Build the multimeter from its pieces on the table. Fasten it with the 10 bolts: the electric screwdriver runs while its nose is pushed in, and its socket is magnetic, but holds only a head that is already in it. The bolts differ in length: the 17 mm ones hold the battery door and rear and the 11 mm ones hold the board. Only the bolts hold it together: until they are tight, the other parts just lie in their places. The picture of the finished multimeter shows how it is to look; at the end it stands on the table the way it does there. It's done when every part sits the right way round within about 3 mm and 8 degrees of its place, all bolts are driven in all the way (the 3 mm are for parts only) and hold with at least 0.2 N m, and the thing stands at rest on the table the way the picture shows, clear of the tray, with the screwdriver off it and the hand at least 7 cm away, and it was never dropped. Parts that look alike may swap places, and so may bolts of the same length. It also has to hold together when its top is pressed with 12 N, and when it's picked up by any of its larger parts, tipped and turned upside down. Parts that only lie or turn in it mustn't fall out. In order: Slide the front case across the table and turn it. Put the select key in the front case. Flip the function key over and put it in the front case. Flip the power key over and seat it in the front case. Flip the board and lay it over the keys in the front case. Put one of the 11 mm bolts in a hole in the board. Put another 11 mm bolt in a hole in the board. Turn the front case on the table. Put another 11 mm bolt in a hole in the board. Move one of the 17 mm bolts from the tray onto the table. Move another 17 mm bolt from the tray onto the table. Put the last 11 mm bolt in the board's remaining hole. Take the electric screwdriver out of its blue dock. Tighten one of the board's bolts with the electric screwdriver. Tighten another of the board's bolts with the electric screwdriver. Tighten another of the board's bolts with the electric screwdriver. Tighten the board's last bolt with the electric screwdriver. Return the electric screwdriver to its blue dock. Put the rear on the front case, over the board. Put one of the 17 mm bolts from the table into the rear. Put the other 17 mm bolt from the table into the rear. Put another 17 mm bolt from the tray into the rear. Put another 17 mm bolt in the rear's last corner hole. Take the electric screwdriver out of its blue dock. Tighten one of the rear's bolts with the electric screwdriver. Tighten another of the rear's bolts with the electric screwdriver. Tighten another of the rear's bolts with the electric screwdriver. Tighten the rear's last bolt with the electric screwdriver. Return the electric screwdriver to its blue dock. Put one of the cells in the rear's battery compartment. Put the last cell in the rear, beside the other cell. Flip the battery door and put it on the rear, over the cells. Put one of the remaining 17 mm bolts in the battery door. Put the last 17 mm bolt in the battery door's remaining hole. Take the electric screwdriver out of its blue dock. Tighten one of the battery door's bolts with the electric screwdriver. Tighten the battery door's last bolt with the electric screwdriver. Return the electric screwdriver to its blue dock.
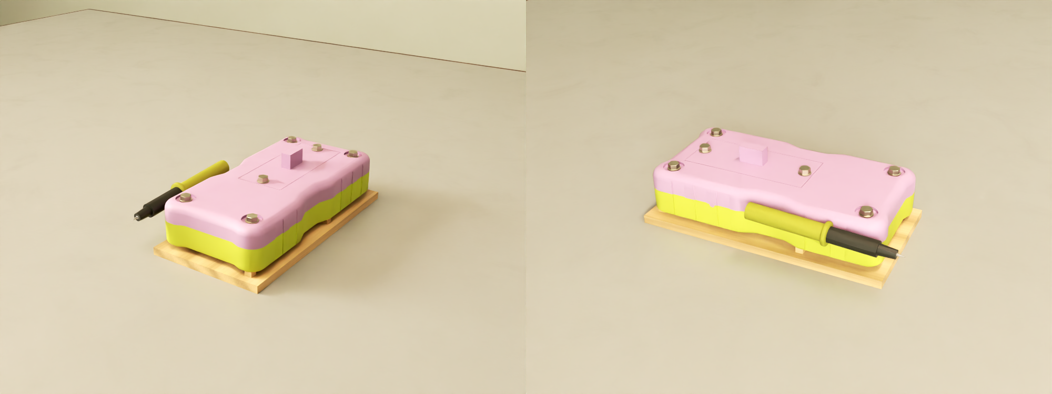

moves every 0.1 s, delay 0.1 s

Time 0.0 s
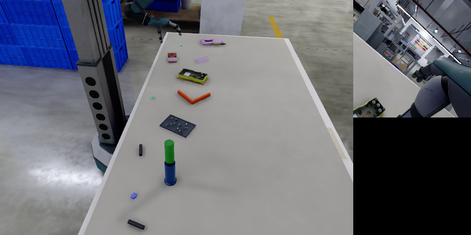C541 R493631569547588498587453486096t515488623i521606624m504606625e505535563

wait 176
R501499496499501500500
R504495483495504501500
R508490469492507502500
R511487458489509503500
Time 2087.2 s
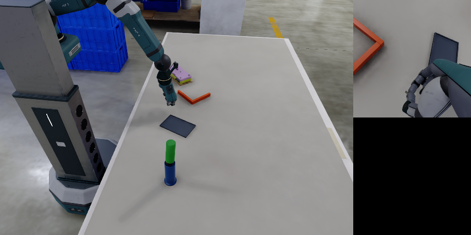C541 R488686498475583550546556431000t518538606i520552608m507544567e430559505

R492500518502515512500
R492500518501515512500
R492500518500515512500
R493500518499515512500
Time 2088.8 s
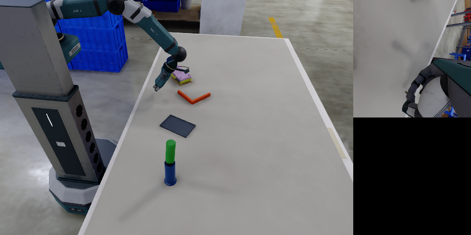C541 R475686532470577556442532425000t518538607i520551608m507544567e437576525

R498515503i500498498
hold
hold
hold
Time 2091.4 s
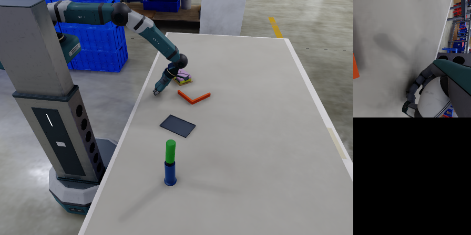C541 R474697534468579553437525426000t518537606i519551607m506543568e438588527

Rt500499500i500501500
Rt500497500i500503500
hold
Rt500499500
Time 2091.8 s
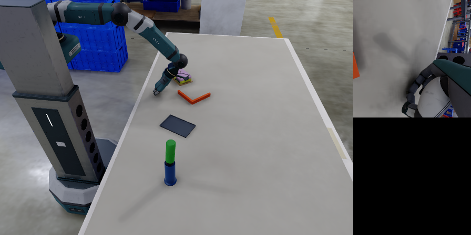C541 R474697534468579553437525426000t518536606i519552606m506544568e438588527

Ri499504501
Rt500499500i498509501m500500502
Rt500498500i498510501m500499503
Ri498509501m500499503
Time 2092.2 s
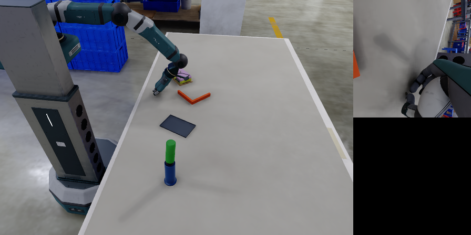C541 R474697534468579553437524426001t518535606i519557606m506543570e438588527

Rt500497501i498509502m500500502
Rt500497500i499508502m500500502
Ri499507502
R499491498501499500500t500499500m500501502
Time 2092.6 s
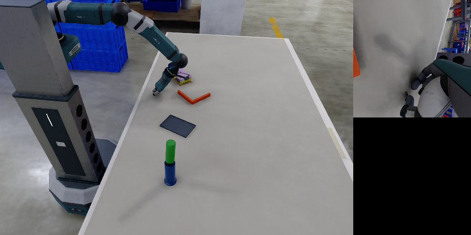C541 R474696535468579553437524426007t518531606i518564607m506543573e438588527

R499478497502498499500i499505502
R501477496505495496500i500499500
R501488496508491493500i501495499
R501498496510488491500
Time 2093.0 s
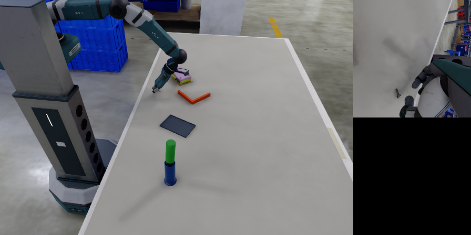C541 R474690534469577555442530425010t518531606i517568609m506544574e438580527

R501501496510486491500
R501501496510486490500
R502501497509486490500i500499500
R502500497508486490500
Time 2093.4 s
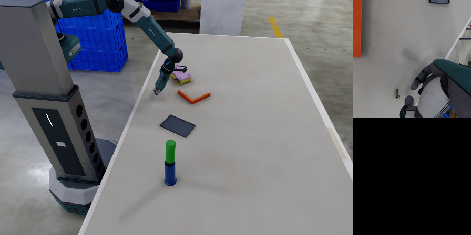C541 R474690532468573560463548421008t518531607i518564608m506544574e437573524

R502500497508485490500
R501500497507485490500
R501500497506485490500
R501501497506485491500
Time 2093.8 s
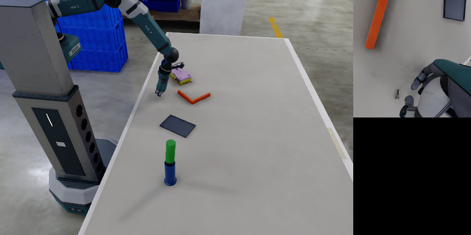C541 R475690531465571561484559421008t518531607i518563608m506544574e435567523

R502500497505484491500
R502500497504484490500
R501500497504484490500
R501500498503484490500
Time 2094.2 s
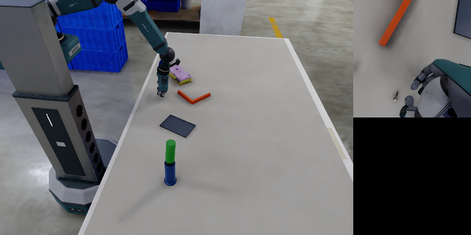C541 R475690529461572557514566426008t518531606i518563608m506544574e434563522

R501500498503484490500
R501500498502484491500
R501500497501484491500
R502500497501483491500
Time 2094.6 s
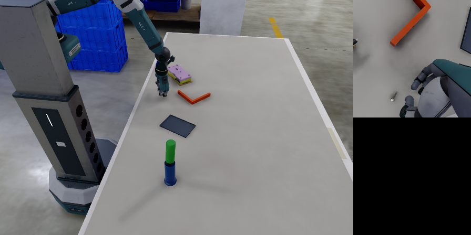C541 R476690528458576550539565435008t518531606i518563608m506544574e433559521

R501500498500483490500
R500500498500483491500
R501499498499484491500
R501499498499484491500
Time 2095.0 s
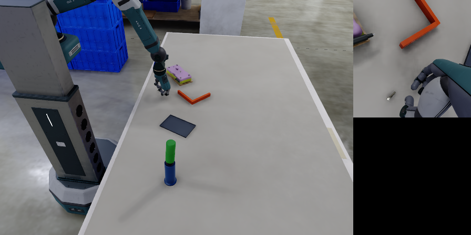C541 R476690527458581541560559446008t518531606i518563608m506544574e431556521

R500500498498483491500
R500500498497483491500
R501500499497484491500
R501500499497484491500
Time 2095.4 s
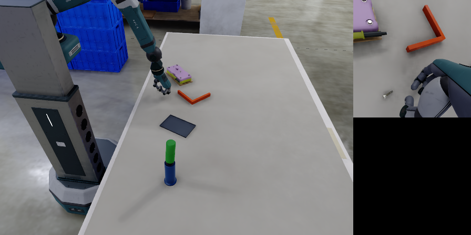C541 R476691525461588527580547463008t518531606i518563608m506544574e430554521

R500500499496483491500
R500500498495483491500
R499500498495484491500
R499500499495485491500
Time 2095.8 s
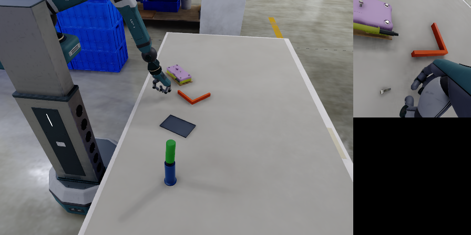C541 R477691524468594512592534482008t518531606i518563608m506544574e430552521

R500500499494484491500
R500500499493484491500
R499500499493485491500
R499500499493487492500
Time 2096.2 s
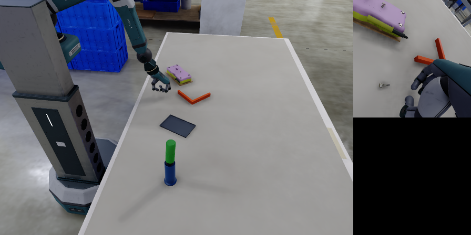C541 R477691523479598497598521501008t518531606i518563608m506544574e429551522

R499501499494489494500
R500501499496493496500
hold
hold
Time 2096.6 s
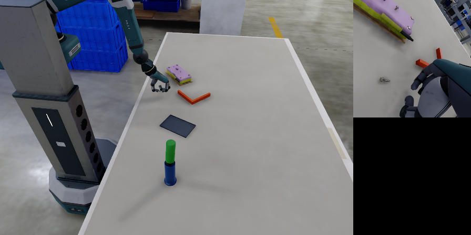C541 R477691522488598488598514513008t518531606i518563608m506544574e429551522

R500500500500500500500
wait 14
R499500501499498499500
R499500503497494496500
R498500505495490493500
R497500507493488491500
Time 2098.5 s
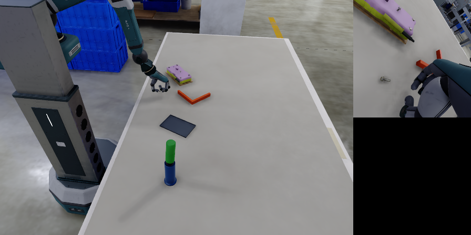C541 R478691522491599486598512517008t518531606i518563608m506544574e429551522

R497501507492487490500
R497501507492487489500
R498501507491487489500
R497501507491487489500
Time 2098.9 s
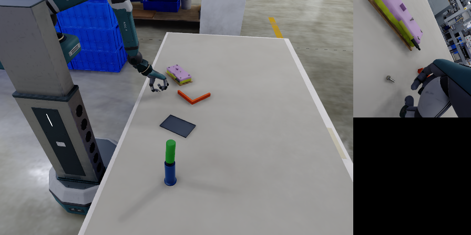C541 R477691525508596475594501533008t518531606i518563608m506544574e430552525

R497502507491488489500
R498502507491488489500
R497502507490489489500
R497502507490489489500
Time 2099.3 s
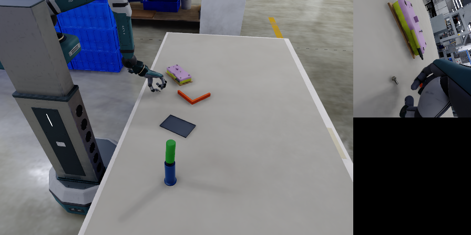C541 R477691527528590465586493550008t518531606i518563608m506544574e432557527

R497502507490489489500i500499500
R498502507489490488500
R497502507489490488500
R497503507489491488500
